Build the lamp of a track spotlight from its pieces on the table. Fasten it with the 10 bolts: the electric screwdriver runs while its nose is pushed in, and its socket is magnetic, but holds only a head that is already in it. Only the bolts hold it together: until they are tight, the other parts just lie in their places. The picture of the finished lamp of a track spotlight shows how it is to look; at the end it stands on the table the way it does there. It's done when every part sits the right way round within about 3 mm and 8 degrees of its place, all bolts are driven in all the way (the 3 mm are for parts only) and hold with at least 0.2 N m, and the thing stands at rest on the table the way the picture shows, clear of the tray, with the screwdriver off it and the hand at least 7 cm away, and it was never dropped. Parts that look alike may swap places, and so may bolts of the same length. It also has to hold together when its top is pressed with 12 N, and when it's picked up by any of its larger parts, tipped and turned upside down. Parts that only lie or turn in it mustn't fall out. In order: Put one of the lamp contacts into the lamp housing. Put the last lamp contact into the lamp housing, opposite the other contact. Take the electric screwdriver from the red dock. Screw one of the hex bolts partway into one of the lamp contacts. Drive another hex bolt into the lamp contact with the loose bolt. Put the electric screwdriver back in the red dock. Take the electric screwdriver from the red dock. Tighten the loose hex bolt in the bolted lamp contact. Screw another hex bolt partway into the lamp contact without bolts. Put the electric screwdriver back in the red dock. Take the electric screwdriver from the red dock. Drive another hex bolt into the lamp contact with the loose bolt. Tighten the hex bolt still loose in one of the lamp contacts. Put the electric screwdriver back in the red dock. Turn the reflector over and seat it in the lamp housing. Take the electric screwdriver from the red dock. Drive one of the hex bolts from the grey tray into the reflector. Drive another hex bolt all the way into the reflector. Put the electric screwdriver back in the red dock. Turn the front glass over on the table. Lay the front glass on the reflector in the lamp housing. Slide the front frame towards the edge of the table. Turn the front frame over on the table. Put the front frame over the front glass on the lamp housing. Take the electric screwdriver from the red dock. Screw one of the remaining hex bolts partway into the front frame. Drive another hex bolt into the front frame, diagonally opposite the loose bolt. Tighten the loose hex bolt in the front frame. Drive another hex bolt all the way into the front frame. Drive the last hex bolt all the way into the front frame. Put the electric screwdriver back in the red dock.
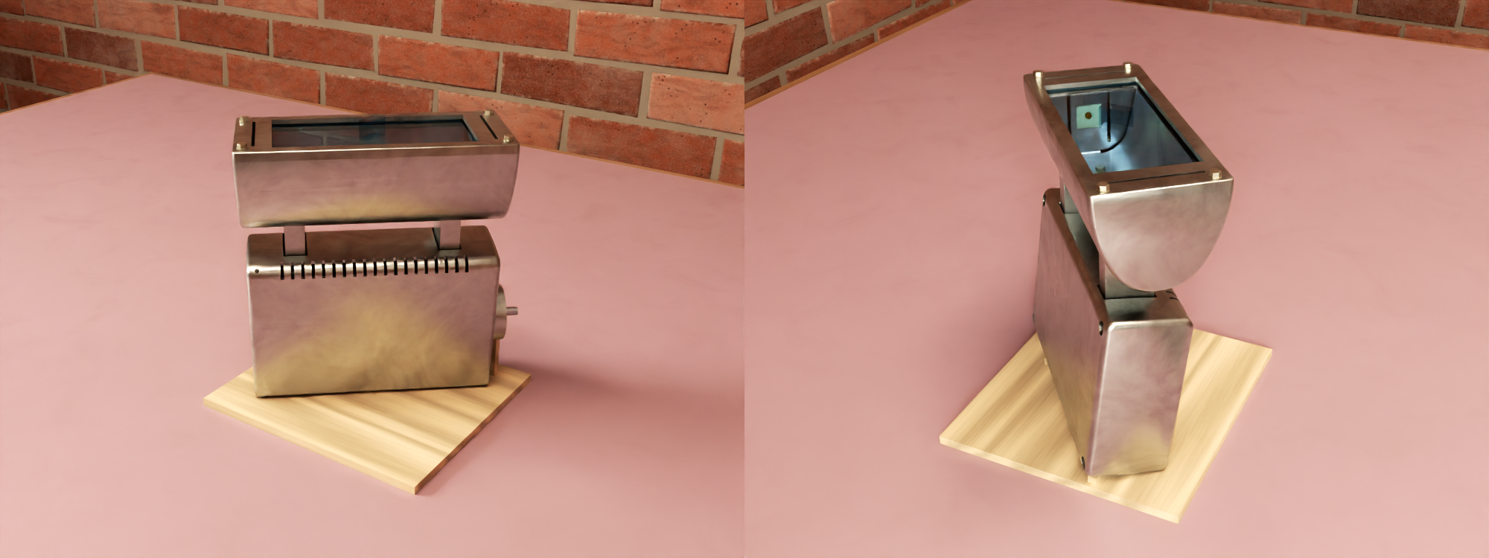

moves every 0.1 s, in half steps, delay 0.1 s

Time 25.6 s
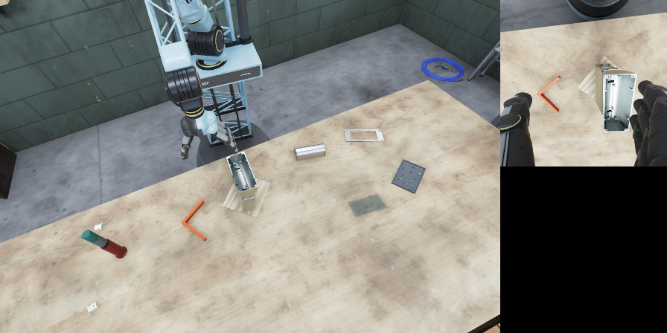C555 R446665391500600500598500522153t500408676i530590678m500590678r470590678e424530483

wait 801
Ri500504499r500504499
Ri500514494r500514494
Ri500522488r500522488
Ri500521488r500521488
Ri500516489r500516489
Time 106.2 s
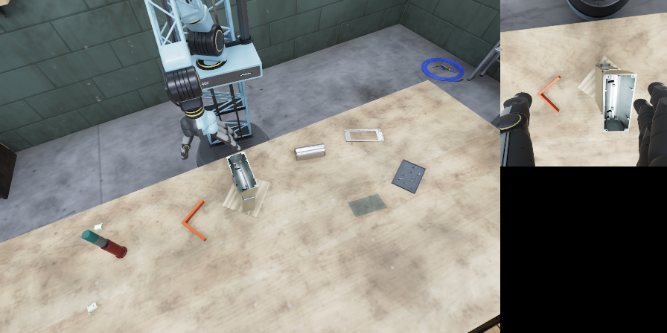C555 R446665391500600500598500522153t500407676i530610669m500590678r470610669e424530483

Ri500513490r500513490
Ri500510492r500510492
Ri500507494r500507494
hold
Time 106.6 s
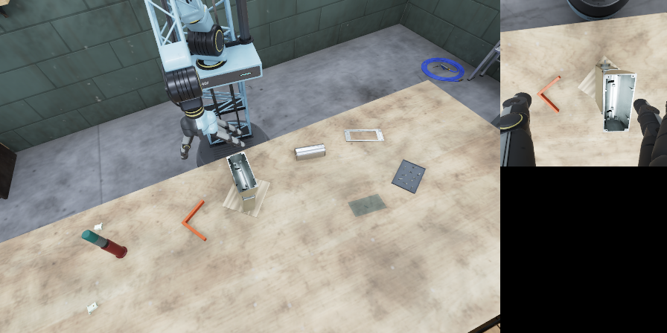C555 R446665391500600500598500522153t500407676i530623658m500590678r470623658e424530483

hold
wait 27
R499500499500502500500t500501500m500499500
R496500496500508500500
R490502493501514499500t500501500
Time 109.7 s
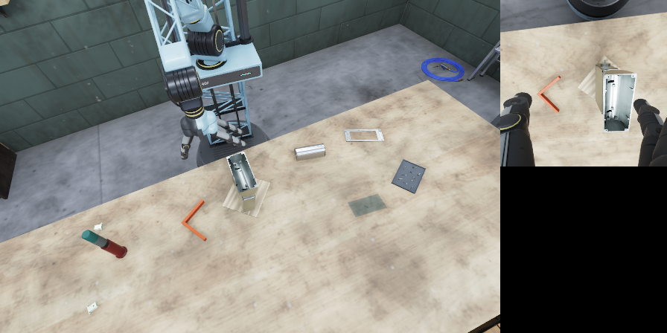C555 R445665391500600500598500520153t500408676i530624657m500590678r470624657e424530483

R483504488501522499500t500504501i500499501m500493502r500499501
R477506484503530497500t500511504i500494505m500483505r500494505
R474508481502538496500t500520506i500493506m500468507r500493506
R467510473502546496500t500519505i500492506m500470505r500492506
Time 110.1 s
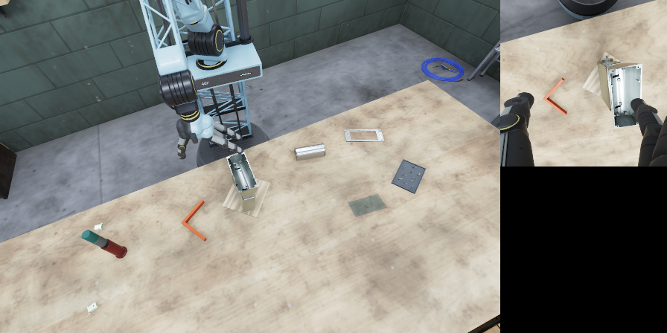C555 R442666388502600502600498501142t500414678i530622660m500579681r470622660e423532480

R461510470503552497500t500522504i500492506m500468502r500492506
R459512470504556496500t500512501i500492506m500486500r500492506
R459512470504556496500t500514499i500492505m500484497r500492505
R457512472504556499500t500508497i500492505m500495497r500492505
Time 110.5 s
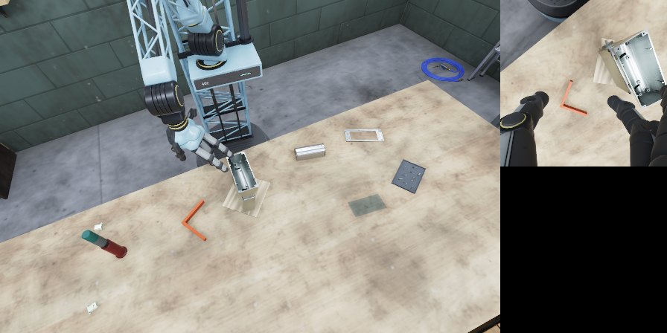C555 R433669381506600503592496462089t500435683i530612667m500547685r470612667e421535474

R456512473504556499500t500496495i500514489m500505494r500514489
R456514473504556499500t500502495m500511495
R453514473504554499500t500502495i500514489m500513496r500514489
R454516472504554499500t500508497i500505495m500506498r500505495
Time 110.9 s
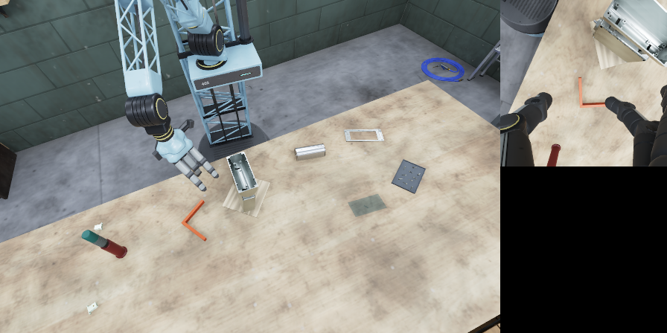C555 R424671375508600504568497427087t500439678i530622659m500548679r470622659e419539468

R454516474504556499500t500502499m500505500
R451516477504556499500t500498499m500505500
R450516476504556499500t500494500m500507500
R450518476506554500500t500499500m500502500
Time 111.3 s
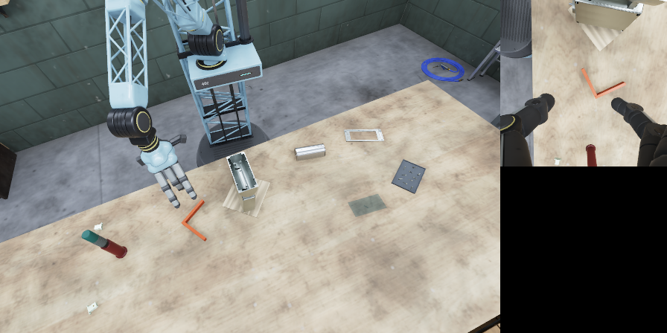C555 R413675370511599503531500405091t500442676i530624657m500556678r470624657e418544463

R450518476506554500500
R448518477506556500500t500505500m500495500
R446518480504556502500t500505500m500495500
R446520480504556502500m500495500
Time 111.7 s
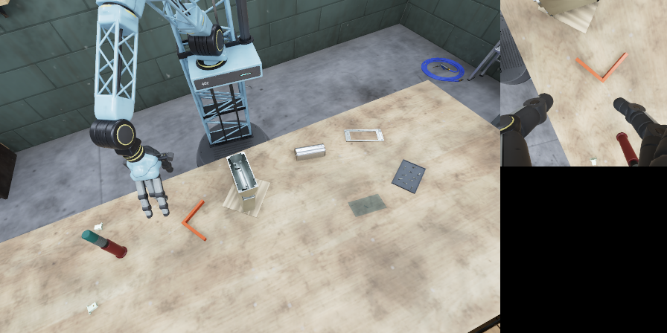C555 R402679364513599503489505401090t500442676i530624656m500555678r470624657e416549456

R446520480506556500500m500495500
R446520480506554500500t500505500m500495500
R443522480506554503500t500508500m500495500
R443522482506556503500t500511500m500493500
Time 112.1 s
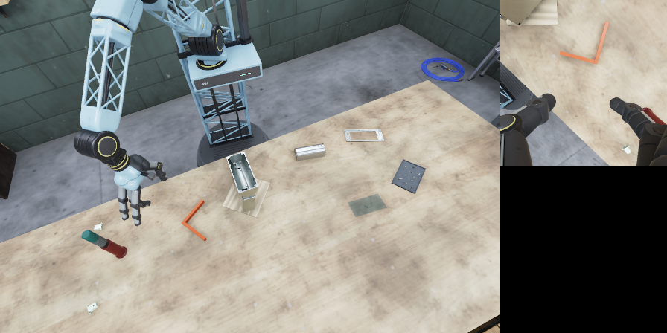C555 R390683360513599503449509414080t500446676i530624656m500550678r470624656e414555450

R443522482504556502500t500511500m500495500
R440524482504554502500t500511500m500493500
R440526485506554503500t500505500m500492500
R440526485506556503500t500506500m500489500
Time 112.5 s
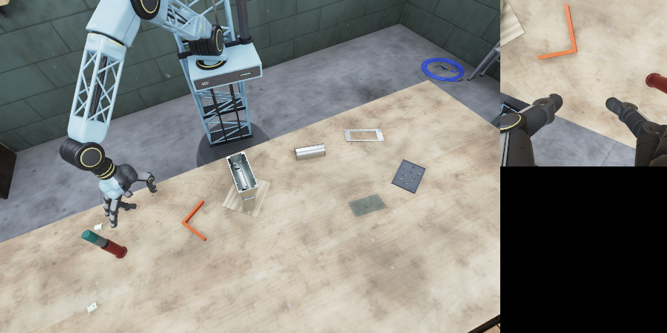C555 R377688356513599502418512444062t500458676i530624656m500543678r470624656e412562444

R437526485504556504500t500505500m500489500
R435526486504556504500t500508500m500489500
R437526488504556504500t500506500m500495500
R434528491504556504500t500507500m500495500
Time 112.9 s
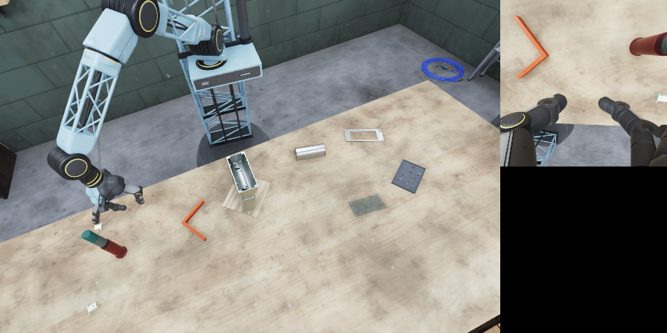C555 R364694353511599501402511484043t500464676i530624656m500530678r470624656e409571438

R431530490504554504500t500506500m500495500
R431530490503554503500t500508500m500495500
R431530493503556503500m500495500
R428532496503556506500t500506500m500495500
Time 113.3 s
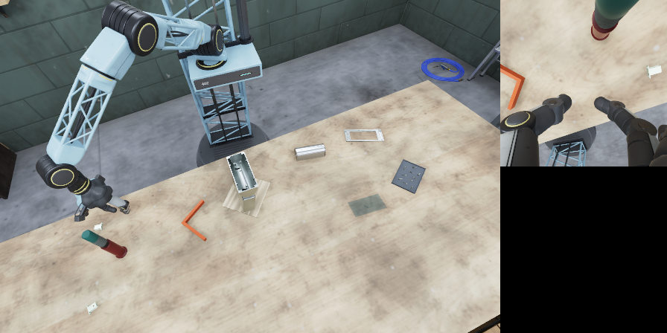C555 R349701351509600500404509526030t500472676i530624656m500525678r470624656e404581432

R428536496503556506500t500506500m500495500
R427536497503556506500t500506500m500495500
R422534499503556506500t500503499i500500501m500495499r500500501
R422536502501554504500t500510496i500498502m500485494r500498502
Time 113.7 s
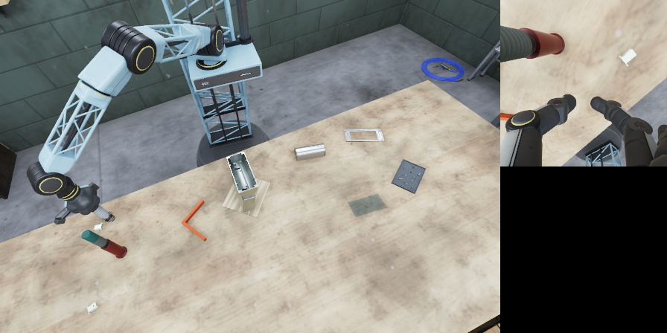C555 R332708350506600500423504564018t500478676i530624656m500520678r470624656e398593428

R422538502501554504500t500516494i500493506m500476490r500493506
R425540502500552506500t500514495i500493506m500481492r500493506
R433540502500546506500t500495503i500503498m500510505r500503498
R446538501500538506500
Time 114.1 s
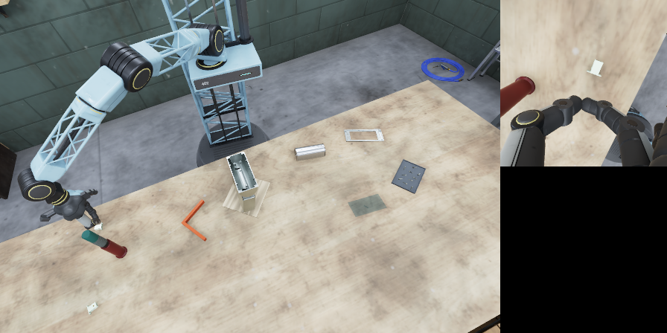C555 R316716350503600500455501589000t500487673i530619661m500506673r470619661e390607426

R456536503501528504500
R472532502500520503500t500497501
R483528502499512501500
R490518501499506501500
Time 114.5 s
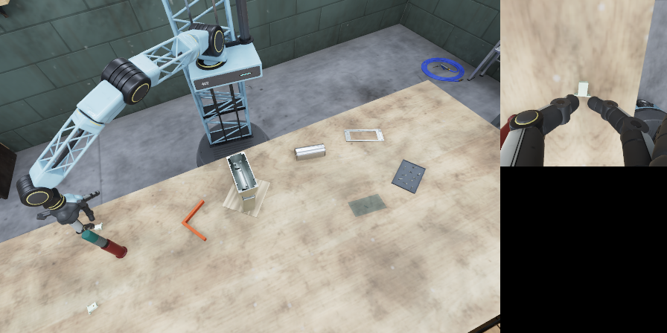C555 R307724351501600501473500596013t500481676i530625657m500517678r470625657e385615425

R496514501
hold
hold
hold
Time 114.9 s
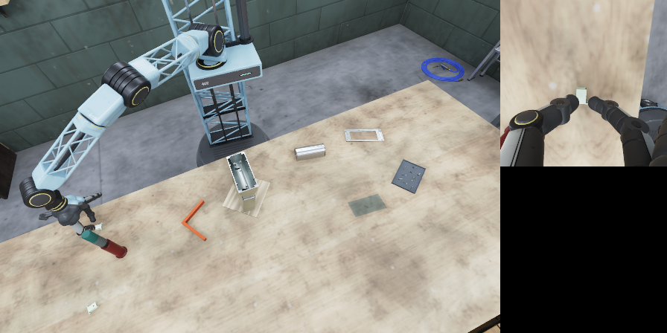C555 R307727351500600500475500597013t500481676i530625657m500517678r470625657e385616425

R500500500
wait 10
R500502500
R500506500
R500510500
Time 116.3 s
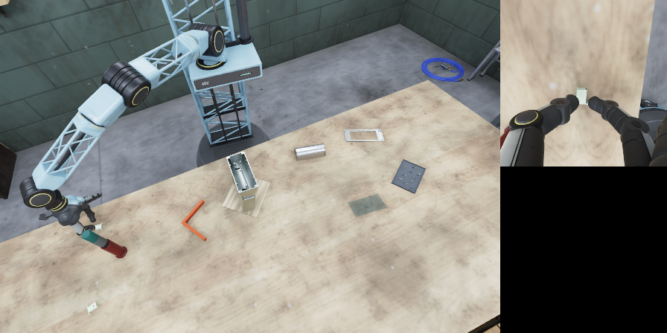C555 R306727351500600500475500597013t500481676i530625657m500517678r470625657e385617425

R501514499
R501518499
R501516499
R500510500
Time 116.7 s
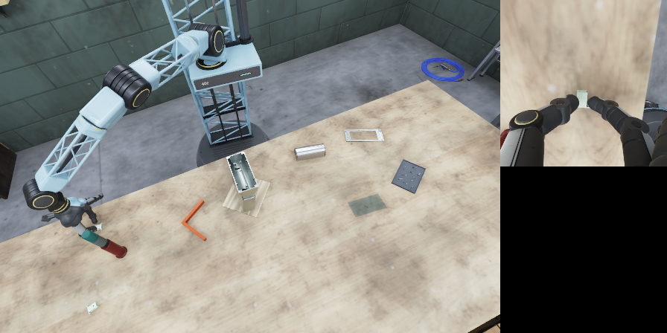C555 R307731350500600500475500597013t500481676i530625657m500517678r470625657e384619425

R500506500
hold
hold
hold
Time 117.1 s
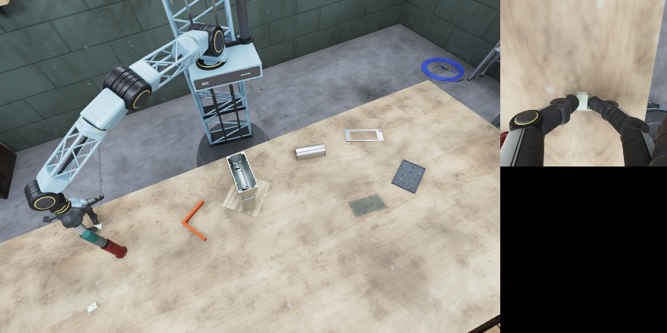C555 R307731350500600500475500597013t500481676i530625657m500517678r470625657e384620425

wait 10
Rt500502500m500497500
Rt500505500m500495500
Rm500494500
Rt500505500m500494500
Rt500505500m500494500
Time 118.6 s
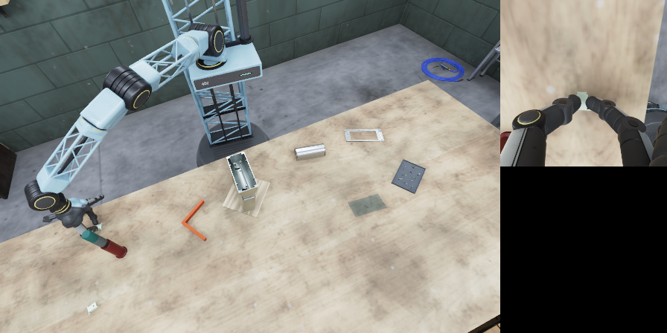C555 R307731350500600500475500597003t500485676i530625657m500512678r470625657e384620425

Rt500505500m500495500
Rt500503500m500499500
Rt500510496i500498502m500484493r500498502
Rt500518491i500495505m500471484r500495505
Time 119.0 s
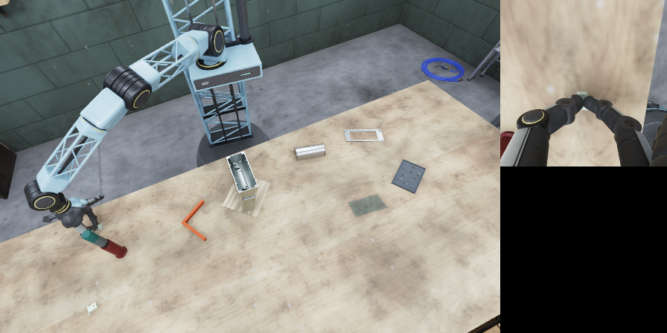C555 R306731350500600500475500597000t500489676i530625657m500508678r470625657e384619425

Rt500524487i500492507m500463477r500492507
Ri500492507r500492507
Ri500492506r500492506
Ri500491506r500491506
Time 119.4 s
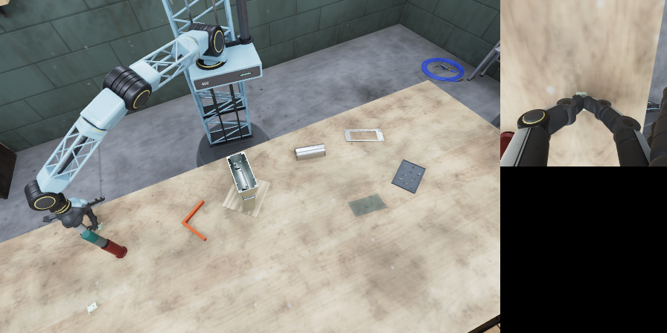C555 R307731350500600500475500597000t500490675i530615665m500507678r470615665e384620425

Ri500493505r500493505
Ri500492505r500492505
Ri500492505r500492505
Ri500495503r500495503
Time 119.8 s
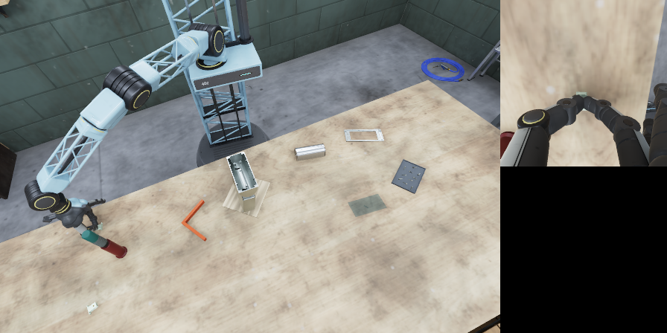C555 R307731350500600500475500597000t500490675i530606671m500507678r470606671e384620425

Ri500495502r500495502
Ri500497502r500497502
Ri500496502r500496502
Ri500496502r500496502
Ri500498501r500498501
Ri500498500r500498500
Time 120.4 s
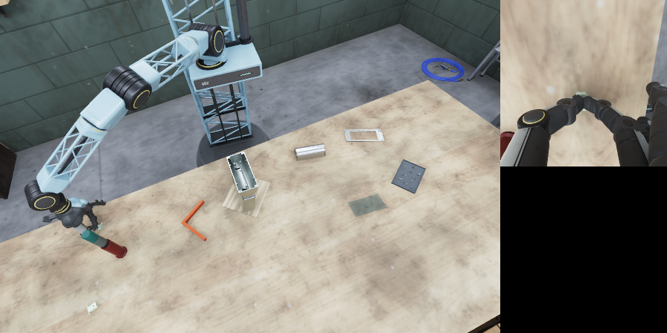C555 R307731350500600500475500597000t500490675i530598675m500507678r470598675e384620425

Ri500498500r500498500
hold
Ri500498501r500498501
Ri500498501r500498501
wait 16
R500496500
R500486500
R501476501
